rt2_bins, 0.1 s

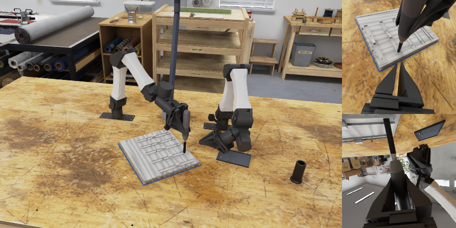R 348 130 137, 53 79 -29, -83 56 0, 31. L 345 201 88, 1 -77 -64, -100 0 -1, 9. Camera 1373 222 798, -86 -14 -49, -17 99 2

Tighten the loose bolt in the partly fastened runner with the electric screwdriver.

0 128 128 128 128 128 128 165 128 128 128 128 128 128 225
